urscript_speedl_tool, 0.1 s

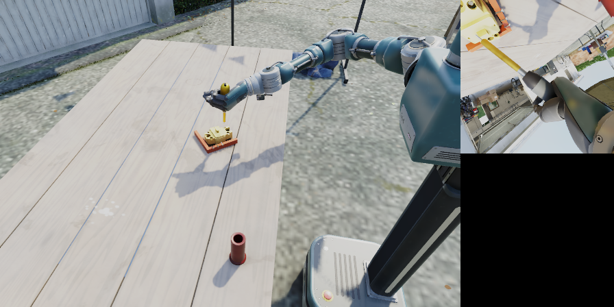R -83 545 872, -95 -9 30, -30 47 -83, 0, tips 11 46 121, 17 52 124, 6 39 72, -10 40 71, -23 38 68. Base. Camera 1538, 0 69 73, 100 1 0

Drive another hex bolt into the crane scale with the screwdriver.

speedl(in_tool([0.063, -0.123, 0.062, 0.32, 0.34, 0.61]), a=5)
rq_move(254)
set_thumb([0.000, 0.000, 0.000])
set_index([0.000, 0.000, 0.000])
set_middle([0.000, 0.000, 0.000])
set_ring([0.000, 0.000, 0.000])
set_little([0.000, 0.000, 0.000])
set_base([0.000, 0.000, 0.00])
